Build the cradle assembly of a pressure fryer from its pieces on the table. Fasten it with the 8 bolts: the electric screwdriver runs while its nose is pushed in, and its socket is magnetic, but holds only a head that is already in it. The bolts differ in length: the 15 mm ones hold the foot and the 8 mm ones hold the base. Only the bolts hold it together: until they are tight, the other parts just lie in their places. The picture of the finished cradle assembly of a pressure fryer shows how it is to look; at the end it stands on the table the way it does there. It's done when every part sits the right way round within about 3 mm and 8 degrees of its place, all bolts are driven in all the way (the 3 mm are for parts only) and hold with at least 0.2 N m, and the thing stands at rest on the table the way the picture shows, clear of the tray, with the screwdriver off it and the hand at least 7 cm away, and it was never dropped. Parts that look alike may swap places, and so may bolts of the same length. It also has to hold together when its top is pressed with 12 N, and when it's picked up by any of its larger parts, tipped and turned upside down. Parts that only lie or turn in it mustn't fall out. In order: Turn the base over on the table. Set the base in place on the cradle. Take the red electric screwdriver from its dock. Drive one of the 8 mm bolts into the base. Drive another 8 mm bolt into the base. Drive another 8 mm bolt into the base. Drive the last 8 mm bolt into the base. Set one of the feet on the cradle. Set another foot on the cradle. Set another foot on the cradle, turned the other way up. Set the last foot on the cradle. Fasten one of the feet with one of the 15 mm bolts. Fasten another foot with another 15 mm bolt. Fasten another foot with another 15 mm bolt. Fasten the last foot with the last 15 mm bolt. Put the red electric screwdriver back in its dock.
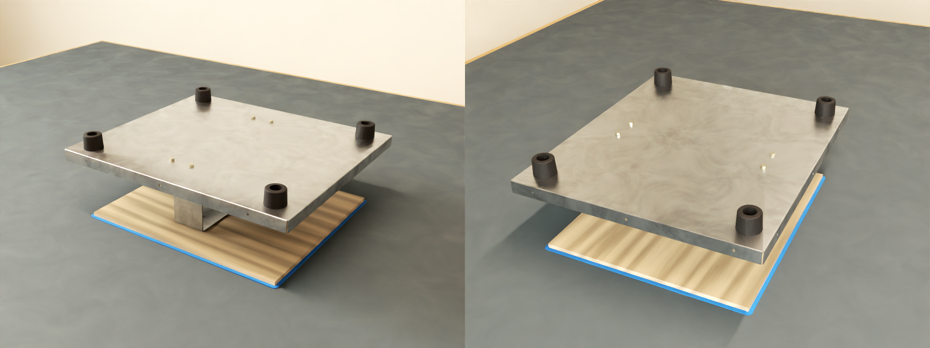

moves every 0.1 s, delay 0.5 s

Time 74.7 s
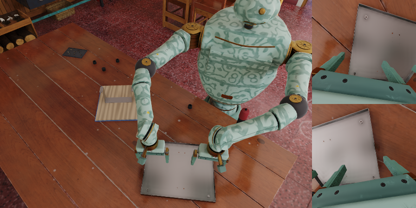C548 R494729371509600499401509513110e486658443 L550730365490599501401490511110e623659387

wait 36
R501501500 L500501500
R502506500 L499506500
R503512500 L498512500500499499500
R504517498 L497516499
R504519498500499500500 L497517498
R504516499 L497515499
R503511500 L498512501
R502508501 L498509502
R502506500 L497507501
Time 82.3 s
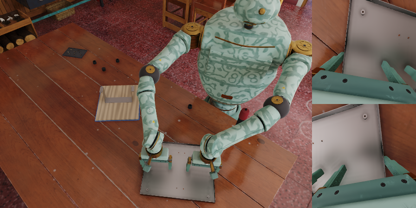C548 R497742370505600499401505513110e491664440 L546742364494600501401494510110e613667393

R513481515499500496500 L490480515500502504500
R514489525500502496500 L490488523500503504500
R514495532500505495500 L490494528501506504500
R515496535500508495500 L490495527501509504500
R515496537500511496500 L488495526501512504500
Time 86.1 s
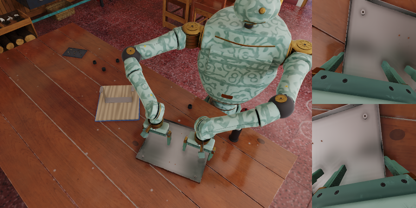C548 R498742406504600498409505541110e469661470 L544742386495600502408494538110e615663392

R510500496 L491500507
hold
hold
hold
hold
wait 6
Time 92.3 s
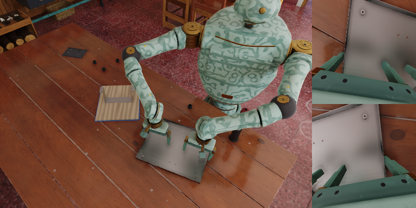C548 R498742406507600496409508541110e469661471 L544742386491600503408490539110e617664390

R496480501 L503482497
R496473501 L502473498
R497469501 L502467499
R498474501 L503473500
R499483501 L502483500
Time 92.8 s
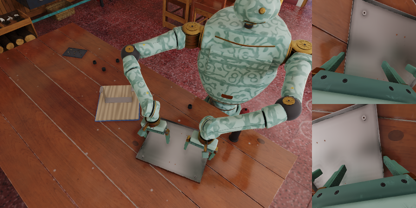C548 R497738406511599495409512540110e468660474 L545738386488599505409487538110e621662388

R500492500 L501493500
hold
hold
L500499500
hold
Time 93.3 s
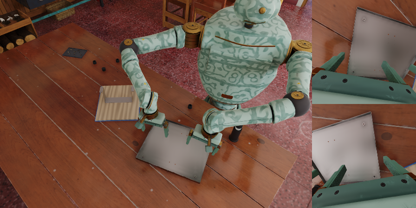C548 R495726407511599495409512540110e466655477 L546726385488599505409487538110e623654386

hold
B500501494
B500502479
B500503462
B500504449
B500504444
B500504448
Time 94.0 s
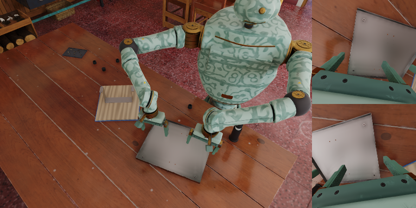C548 R495725407511599495409512540110e466655477 L546725385488599506409487539110e623654386

B500503462
B500502479
hold
hold
hold
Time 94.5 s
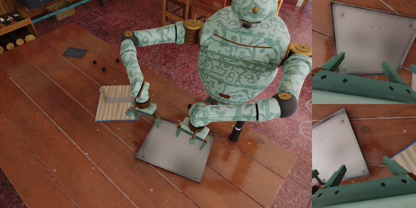C548 R483725425510599493417512554110e466655501 L530725395489599507416487553110e605654384

hold
hold
hold
hold
hold
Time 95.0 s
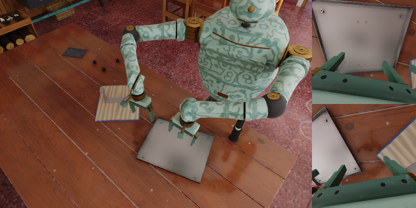C548 R480725431510599493420512559110e467655506 L526725399489599508419487557110e601654384

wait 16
R500499500
R501496495499499500500 L501497496500499501500
R501492488498499499500 L503493490500498502500
R501486476497497498500 L506487480499497504500
R501480465495496497500 L508481472499496506500
R503478456493495497500 L509477463499494507500
R505480451493495497500 L511478459499493508500
R504487448492494497500 L512484457499493509500
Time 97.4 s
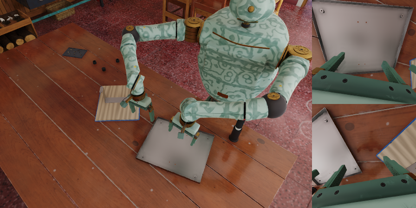C548 R480724430510599492419513558110e467655504 L526724398489599508418486556110e603653383

R503494447492494497500 L513492457499493509500
R503503447492495497500 L512502457499493508500
R503510447492495497500 L510511459499493508500
R501519456493496498500 L509519466499495506500
R500524467494497499500 L507523475500497504500
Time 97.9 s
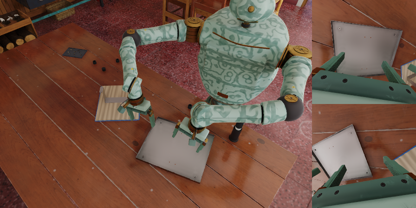C548 R481716411516598485416521551110e469653492 L529715383478597505416478549110e613650377

R500523482 L504520487
R500518494 L502515495
R500510500 L501508499499500501500
hold
R500500501
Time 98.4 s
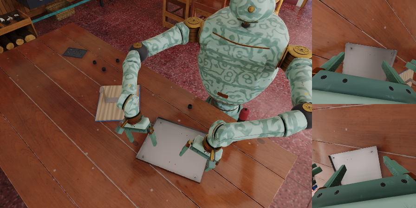C548 R483720382524593474414533538110e481661468 L535719360463593500415466540110e627657372

hold
hold
hold
hold
hold
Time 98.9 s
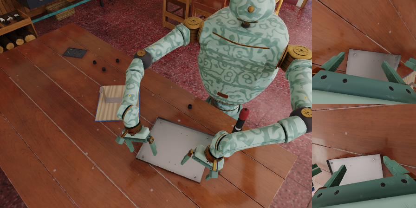C548 R483726379524593472413534537110e482664466 L536725357461592500415465539110e627660372

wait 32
R501501500 L500501501
R502507500 L499505501
R503513500 L498511502
R504518500 L497518502
R504518500 L496520502
R504515500 L496517501
R504511500 L497513502
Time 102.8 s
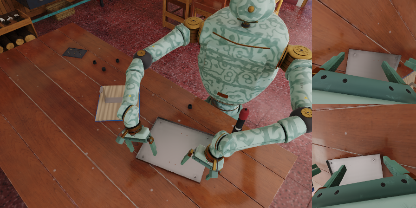C548 R483727379524593472413534537110e482664466 L536725357461592500415465539110e627660372

R504506500 L497510502
R504502500 L497509503
R503500500 L496505502
L497502502
hold
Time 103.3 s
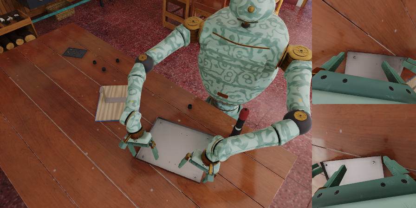C548 R485735379524593472413534537110e484668465 L534734358462592500415465539110e624665374

hold
hold
hold
hold
hold
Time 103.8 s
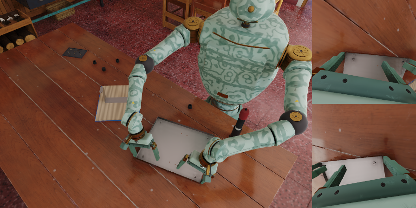C548 R486736379523593472413533537110e484669465 L533738359462593499415465539110e622667375

hold
R504499499 L497500502
R507499498 L494500503
R509499497 L493499504
R510499497 L491499504
R511499497 L491499505
L491498505
R512498496 L491498506
L490498506
hold
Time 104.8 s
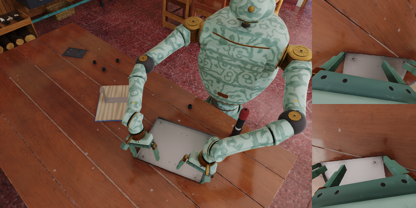C548 R486737379522594472413531537110e485669464 L532738359464593499414467539110e620667376

hold
R513498495
hold
R513495495 L490495506
R513491495 L490491506
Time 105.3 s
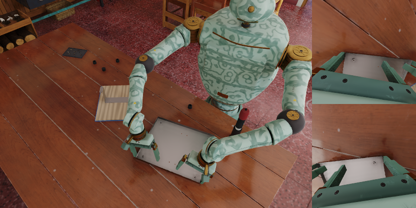C548 R486737379520594473412530538110e485669464 L532738358465594498413469539110e619667376

R512482495497499496500 L490482506501501505500
R512473494496499496500 L490473505499501506500
R511462492495499496500 L489461503498501506500
R510452490495499496500 L488451501499501506500
R510445489495499497500 L488445500499501506500
R510443489495499497500 L488443500499501506500
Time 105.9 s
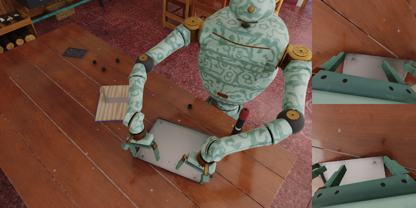C548 R485734379520594472412529538110e484667465 L532735358465594497413469539110e620665375

R510444489494499497500 L488443499499501506500
R509444488494498496500 L488442500498501506500
R509445489495498496500 L488443499498502506500
R510446490495498497500 L489446500499502506500
R511456492495499497500 L490456501499501506500
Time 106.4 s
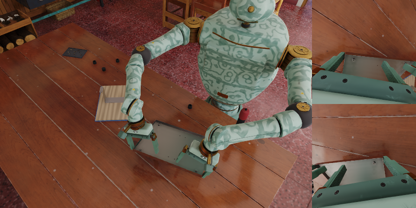C548 R484711376517593467411529536110e481655466 L531712355463593492414469541110e622652373

R511468493495499496500 L490468503499501506500
R510480493496498496500 L490480503500502506500
R511485493 L490486503
R512489494497498496500 L492489504500502505500
R512489494496498497500 L492488506499501505500
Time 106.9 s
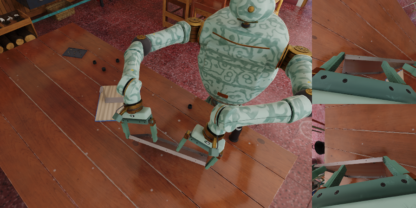C548 R483687372515591462411529534110e482645466 L529688352461591487415470542110e621640375

R512489497491498499500 L493489508495501507500
R514490500486498501500 L493489510489502509500
R516492506482498503500 L495492515485502511500
R517494510481498503500 L497494519484503512500
R521498518487497500500 L501498528490503509500
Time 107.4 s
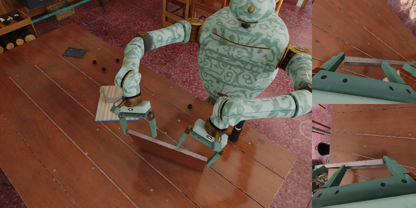C548 R482679371514590459410529533110e483640465 L528679350459590483415469543110e622635375

R525502527495497497500 L506502537499503505500
R528506534504497493500 L509506544508502501500
R530509536512497490500 L511511546516502498500
R530513535516497488500 L511517545520502497500
R530517534517497488500 L511521544521502496500
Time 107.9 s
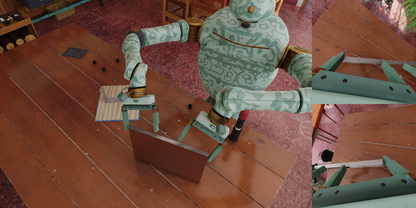C548 R484676376505579438407527526110e473644482 L530677355450578463419472551110e631632373

R529523535516497487500 L511526543521502497500
R528525533516498487500 L510527541521502497500
R528529531516498487500 L509531538520502497500
R526532528516498487500 L508534534520502498500
R524536525516498486500 L507538532520501498500
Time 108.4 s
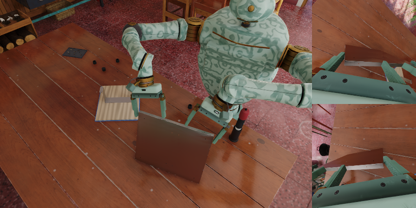C548 R492680395511588453410528532110e470643490 L538681374457587477416471545110e633631373

R522536524516499487500 L505538531519501498500
R520540523513499488500 L503540530516501499500
R519542520510499490500 L503541527513500500500
R518543517506500492500 L502544524509500502500
R517545515 L501545521
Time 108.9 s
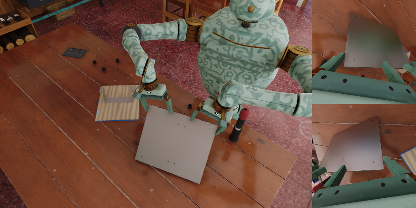C548 R501697414525596486414529543110e469647492 L548698394471595511411469533110e634643371

R516544513498501496500 L499544517
R514542509497501497500 L497542514500499505500
R512533504497500497500 L496534511
R511523502497501497500 L494523508500499505500
R510514500 L494513506500499505500
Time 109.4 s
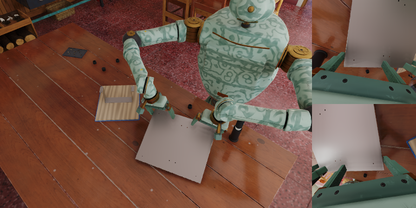C548 R506720425534594503417529547110e469657493 L553721406479594528409470529110e634659371

R510509499498501497500 L493509506
R509505497 L493505505
hold
hold
hold
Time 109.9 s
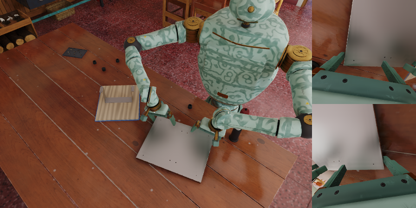C548 R508736429533594500416529546110e469664496 L554737409478594526409471530110e633668372

R508499498e502518506 L493504505e511534507
hold
hold
hold
R508499497
hold
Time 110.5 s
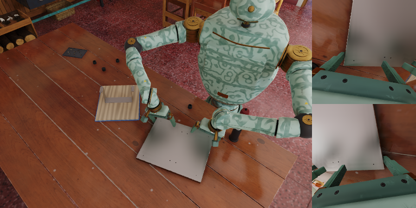C548 R508738429532595500416529546110e470668496 L554738409479594525409472530110e634672373

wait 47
R507499498 L494502504502499507500
R505499498498501495500 L495502503
R503499499 L497502502
R502498500498501495500 L498502502502499506500
R500499501498500496500 L500501501502499506500
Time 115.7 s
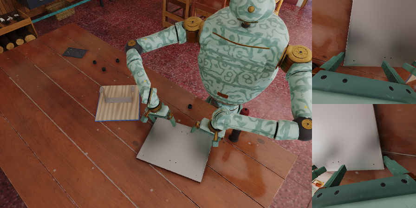C548 R508738429533595500416529546110e470669497 L554738409479594525409471530110e634675373

R499499501498500496500 L501501500502499505500
R497496501 L502499500502499504500
R496493501 L503495499
R496488501 L504490499
R497483501 L504484499
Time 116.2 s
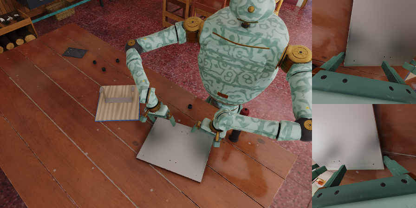C548 R507737429536593499417533546110e470669498 L555738409475593526410467530110e637675373

R497474502 L503476499
R497467502 L503469499
R498471502 L502472500
R499480500 L502481501
R500490500 L501491501
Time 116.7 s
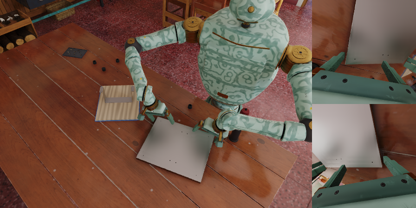C548 R506733429539592497418536546110e469668501 L556734408471592527412463528110e641675373

hold
hold
R500500500
hold
hold
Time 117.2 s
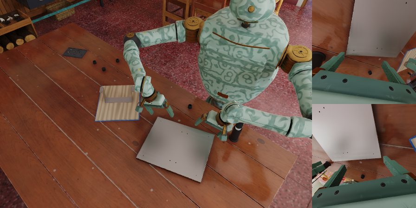C548 R505721430539592497418536546110e468662502 L557722408470591527412463528110e642669371

R500499500
R500493501
R500485501 L500499500
R501475501
R501469501
R501473501
R501481501
